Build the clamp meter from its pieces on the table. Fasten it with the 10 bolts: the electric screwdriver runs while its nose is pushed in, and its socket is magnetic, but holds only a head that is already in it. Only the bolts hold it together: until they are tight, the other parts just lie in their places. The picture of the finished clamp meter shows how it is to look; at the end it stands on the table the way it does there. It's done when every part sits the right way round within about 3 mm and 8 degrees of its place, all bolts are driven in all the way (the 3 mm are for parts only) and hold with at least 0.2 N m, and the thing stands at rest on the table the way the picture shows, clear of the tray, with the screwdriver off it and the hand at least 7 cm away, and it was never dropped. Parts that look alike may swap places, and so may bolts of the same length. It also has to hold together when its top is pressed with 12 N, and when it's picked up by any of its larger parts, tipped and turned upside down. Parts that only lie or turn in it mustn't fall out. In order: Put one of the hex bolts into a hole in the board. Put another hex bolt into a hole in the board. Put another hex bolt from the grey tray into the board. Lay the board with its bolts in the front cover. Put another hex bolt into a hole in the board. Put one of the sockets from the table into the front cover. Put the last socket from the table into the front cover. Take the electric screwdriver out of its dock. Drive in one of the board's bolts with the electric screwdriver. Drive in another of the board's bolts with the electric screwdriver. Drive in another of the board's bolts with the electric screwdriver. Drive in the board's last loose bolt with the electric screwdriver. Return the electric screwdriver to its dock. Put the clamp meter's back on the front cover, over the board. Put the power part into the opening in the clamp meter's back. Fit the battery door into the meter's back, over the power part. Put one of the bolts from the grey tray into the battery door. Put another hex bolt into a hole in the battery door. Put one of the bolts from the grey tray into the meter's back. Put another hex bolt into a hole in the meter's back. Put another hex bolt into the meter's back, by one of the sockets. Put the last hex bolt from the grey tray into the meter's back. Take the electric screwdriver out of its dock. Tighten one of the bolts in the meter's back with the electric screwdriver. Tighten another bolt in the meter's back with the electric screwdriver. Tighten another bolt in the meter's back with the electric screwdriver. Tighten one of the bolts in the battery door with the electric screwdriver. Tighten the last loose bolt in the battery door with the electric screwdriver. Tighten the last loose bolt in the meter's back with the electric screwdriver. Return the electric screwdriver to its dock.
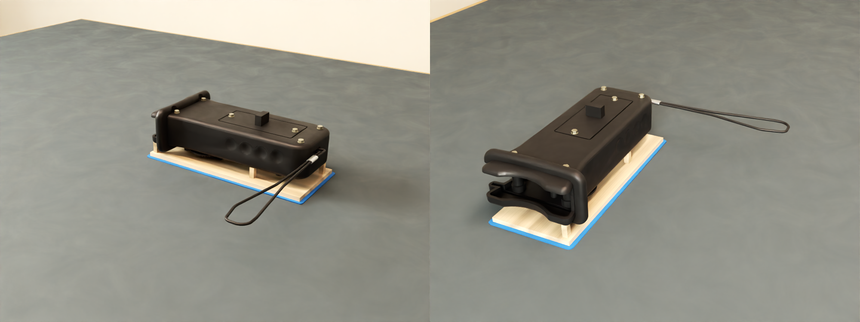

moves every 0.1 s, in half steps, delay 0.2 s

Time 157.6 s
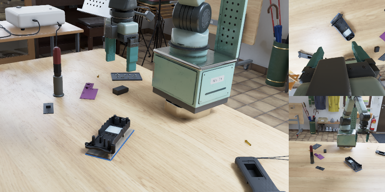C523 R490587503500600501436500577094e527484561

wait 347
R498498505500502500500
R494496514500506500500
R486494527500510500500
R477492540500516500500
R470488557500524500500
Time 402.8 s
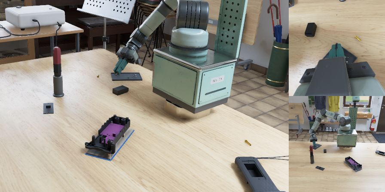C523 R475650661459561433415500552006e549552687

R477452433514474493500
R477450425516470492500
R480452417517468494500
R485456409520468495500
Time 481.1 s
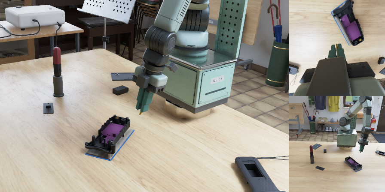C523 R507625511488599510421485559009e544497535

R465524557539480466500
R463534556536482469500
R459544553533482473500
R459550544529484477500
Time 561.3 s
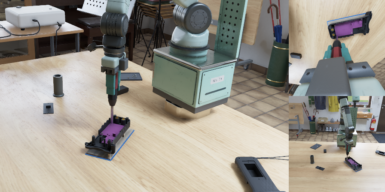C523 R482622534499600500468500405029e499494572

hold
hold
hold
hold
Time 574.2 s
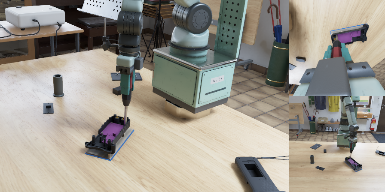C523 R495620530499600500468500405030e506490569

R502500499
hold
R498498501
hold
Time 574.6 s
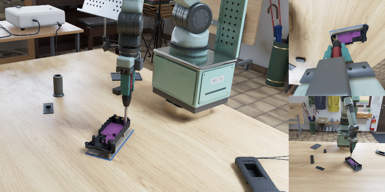C523 R495620530499600500468500405030e506490568

R500500500
hold
hold
hold
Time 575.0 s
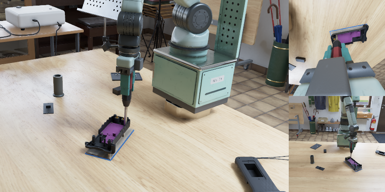C523 R495620530499600500468500405030e505491568

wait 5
R500502500
R500504500
R500506500
hold
hold
hold
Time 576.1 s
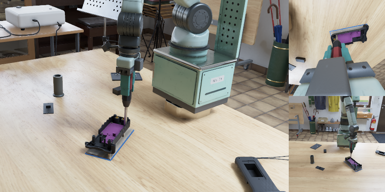C523 R495620530499600500468500405030e505491568

R503506501
hold
hold
R500504500
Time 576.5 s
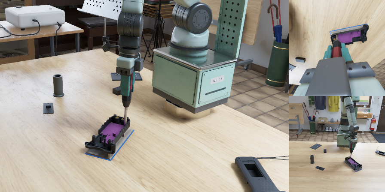C523 R495621530498600500468500405030e506491568

hold
R500506500
hold
hold
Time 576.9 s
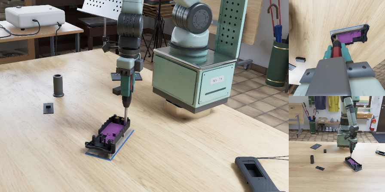C523 R495621530499600501468500405030e505491567

R500504500
hold
hold
R500504500
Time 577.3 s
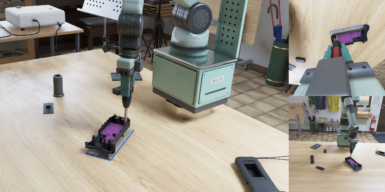C523 R495621530499600501468500405030e505491567

R500506500
hold
hold
hold
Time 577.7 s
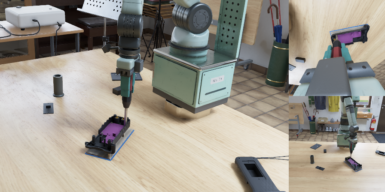C523 R495622530499600501468500405030e505491567

hold
hold
hold
hold
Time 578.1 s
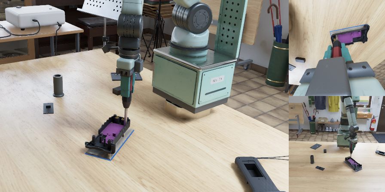C523 R495622530499600501468500405030e505491567

hold
R500504500
hold
hold
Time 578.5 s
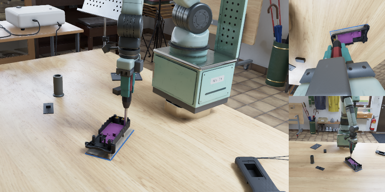C523 R495622530499600501468500405030e505491567

R500502500
R502498499
R502494499
R501496502
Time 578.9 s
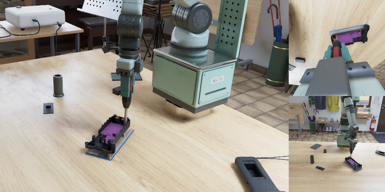C523 R495621530499600501468500405030e505491567

R500496500
R501494497
hold
R503496501
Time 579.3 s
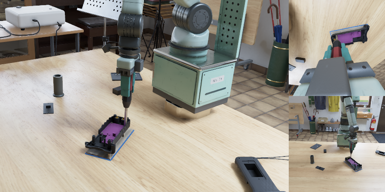C523 R495621530499600501468500405030e505491567

hold
R498500501
R496500497
R501498497
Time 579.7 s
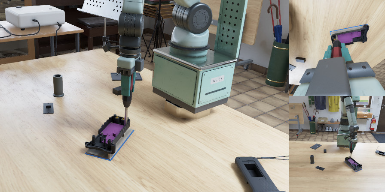C523 R495621530499600500468500405030e505491568

hold
hold
R500498500
hold
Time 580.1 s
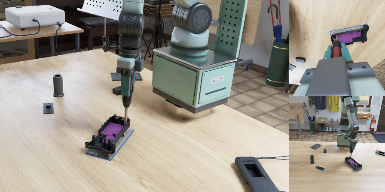C523 R495621530499600501468500405030e506491568

hold
hold
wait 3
R498500501
R498502501
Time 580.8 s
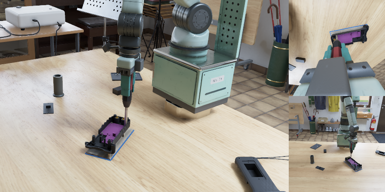C523 R495621530499600500468500405030e505491568

R500504500
R500506500
hold
hold
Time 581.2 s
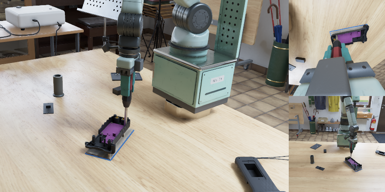C523 R495621530499600500468500405030e505491568

R500504500
R500506500
hold
hold
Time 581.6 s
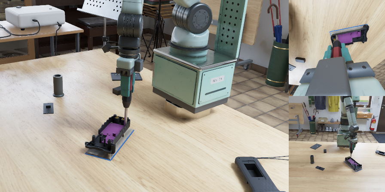C523 R495621530499600500468500405030e505491567

hold
hold
R503506501
hold
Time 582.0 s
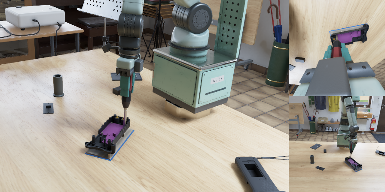C523 R495621530498600501468500405029e505491567

R500506500
hold
hold
hold
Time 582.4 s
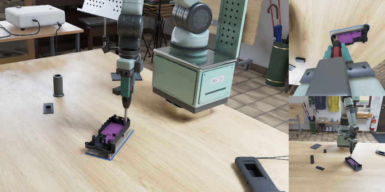C523 R495622530499600501468500405029e505491567

R500506500
hold
hold
hold
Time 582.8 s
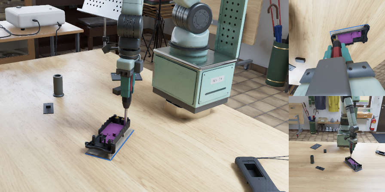C523 R495622530499600501468500405029e505492567

hold
R502506499
hold
hold
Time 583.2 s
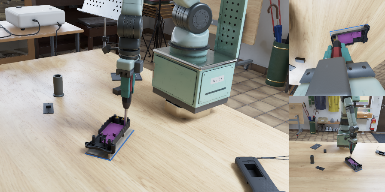C523 R495622530499600501468500405029e505492567

hold
hold
hold
Re490506503
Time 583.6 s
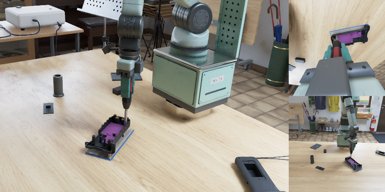C523 R495622530499600501468500405029e505492566

hold
hold
R500504500
R500506500
